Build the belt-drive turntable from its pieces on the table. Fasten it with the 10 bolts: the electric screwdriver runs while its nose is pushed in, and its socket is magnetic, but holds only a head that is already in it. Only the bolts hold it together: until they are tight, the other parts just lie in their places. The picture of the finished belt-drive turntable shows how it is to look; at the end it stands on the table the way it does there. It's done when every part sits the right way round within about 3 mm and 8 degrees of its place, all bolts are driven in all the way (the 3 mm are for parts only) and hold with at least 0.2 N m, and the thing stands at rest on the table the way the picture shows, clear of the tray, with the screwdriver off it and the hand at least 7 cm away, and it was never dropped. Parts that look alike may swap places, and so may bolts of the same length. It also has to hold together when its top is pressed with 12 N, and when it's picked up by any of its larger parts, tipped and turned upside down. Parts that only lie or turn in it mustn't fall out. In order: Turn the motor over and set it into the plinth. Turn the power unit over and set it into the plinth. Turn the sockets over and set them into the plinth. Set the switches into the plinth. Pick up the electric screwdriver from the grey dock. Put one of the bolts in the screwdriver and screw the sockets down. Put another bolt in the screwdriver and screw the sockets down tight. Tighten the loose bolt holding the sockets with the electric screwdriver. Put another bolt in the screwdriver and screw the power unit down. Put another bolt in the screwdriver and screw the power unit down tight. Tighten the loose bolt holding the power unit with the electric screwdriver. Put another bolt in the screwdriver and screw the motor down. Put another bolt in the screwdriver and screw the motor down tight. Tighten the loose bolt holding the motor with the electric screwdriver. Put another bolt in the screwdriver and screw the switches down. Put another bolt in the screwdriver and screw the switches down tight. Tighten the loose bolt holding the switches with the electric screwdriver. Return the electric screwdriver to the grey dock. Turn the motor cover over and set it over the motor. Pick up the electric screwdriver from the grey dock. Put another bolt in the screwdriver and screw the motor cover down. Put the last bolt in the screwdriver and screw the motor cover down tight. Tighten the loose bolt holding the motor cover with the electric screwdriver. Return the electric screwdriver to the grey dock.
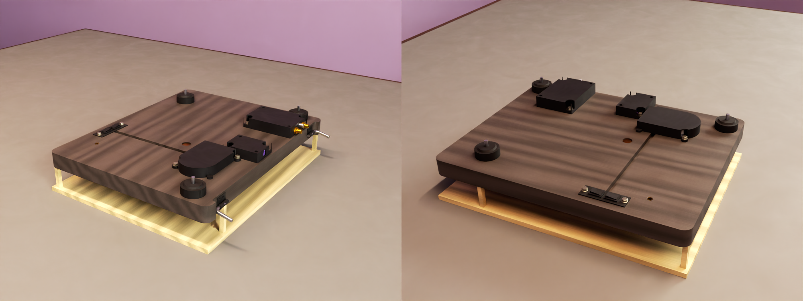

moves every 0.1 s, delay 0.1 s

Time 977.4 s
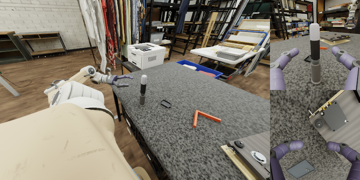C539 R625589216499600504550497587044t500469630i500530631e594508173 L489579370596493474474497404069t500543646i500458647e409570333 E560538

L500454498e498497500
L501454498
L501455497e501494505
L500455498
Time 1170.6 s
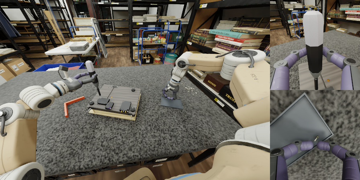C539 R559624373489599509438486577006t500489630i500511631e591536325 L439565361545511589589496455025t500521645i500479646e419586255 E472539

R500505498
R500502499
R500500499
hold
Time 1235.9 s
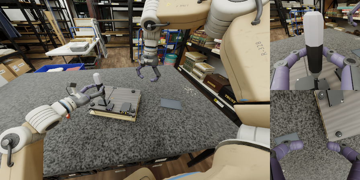C539 R515573358495600500416496553044t500470630i500530630e554498318 L451575346545511589589496455025t500521645i500479646e425601242 E472539

L500499498
L500500498
L500498499
hold
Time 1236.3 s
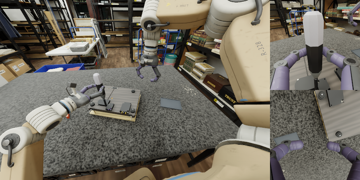C539 R515573358495600500416496553044t500470630i500530630e553499318 L451575346545511589589496455025t500521645i500479646e425601242 E472539

hold
hold
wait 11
L500500498
L500502498
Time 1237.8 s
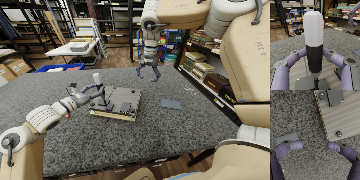C539 R515573358495600500416496553044t500470630i500530630e553499318 L451575346545511589589496455025t500521645i500479646e425601242 E472539

hold
L499502499
L499502499
L499503498
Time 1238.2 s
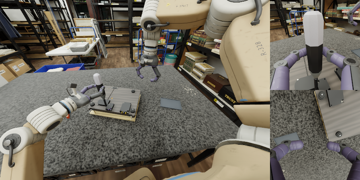C539 R515573358495600500416496553044t500470630i500530630e553499318 L451576347545510589589496455025t500521645i500479646e425601242 E472539

hold
hold
L500502499
L500503499
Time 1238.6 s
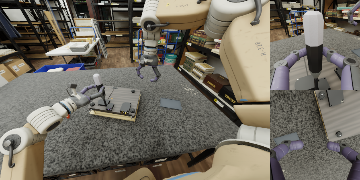C539 R515573358495600500416496553044t500470630i500530630e553499318 L451576346545510589589496455025t500521645i500479646e425602242 E472539

hold
hold
L499503499
hold
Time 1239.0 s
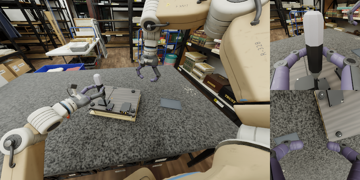C539 R515573358495600500416496553044t500470630i500530630e553499318 L451576346545510589589496455025t500521645i500479646e425602242 E472539

hold
hold
L500503499
hold
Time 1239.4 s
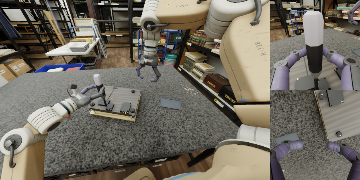C539 R515573358495600500416496553044t500470630i500530630e553499318 L451576347545510589589496455025t500521645i500479646e425602241 E472539

hold
hold
L499503498
hold
